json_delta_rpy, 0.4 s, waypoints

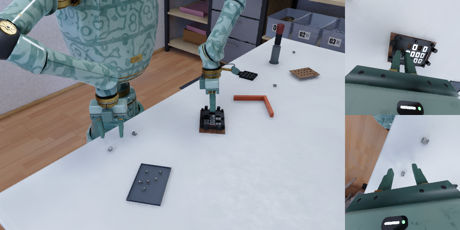R 303 -265 805, 0 0 -100, 71 70 0, 50. L 455 90 803, 15 -6 -99, 58 -81 14, 12. Base. Camera 1016 -773 1446, -55 62 -55, 75 66 0

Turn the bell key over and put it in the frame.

{"right": {"position": {"x": 0.0, "y": 0.0, "z": -0.1}}, "left": {"position": {"x": 0.6, "y": -0.3, "z": -7.7}, "grip": 0.07}, "base": {"forward": 0.0, "left": 0.2, "turn_left": 0.0}}
